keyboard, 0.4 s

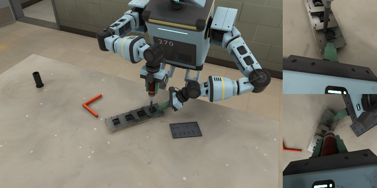R 50 745 931, -1 100 -1, 92 1 -40, 37. L 105 892 951, -74 67 5, 7 0 100, 0. Base. Camera 921, 0 64 77, 100 0 0

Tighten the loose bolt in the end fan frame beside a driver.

R> d2 f9 x10
